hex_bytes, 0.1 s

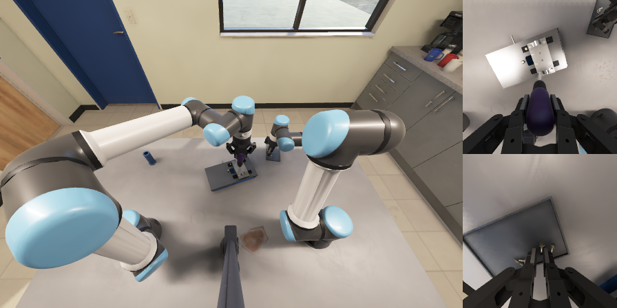R 260 827 632, -3 100 0, -51 -1 -86, 10. L 44 593 440, 1 100 1, 100 -1 2, 34. Camera 1616, 0 80 60, 100 0 0

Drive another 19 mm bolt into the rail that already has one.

8017FF800800800800E1F8018007EE800800800B64
